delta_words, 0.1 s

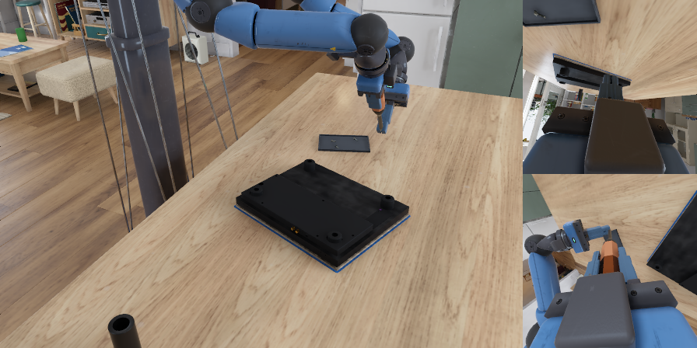R 254 406 990, 27 79 55, -33 61 -72, 31. L 304 541 1098, -28 75 -60, 91 0 -42, 2. Base. Camera 638, -2 52 85, 100 4 0

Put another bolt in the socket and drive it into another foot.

R down 4 away 4 tipaway 0 close 31 L away 1 close 1 B500500500
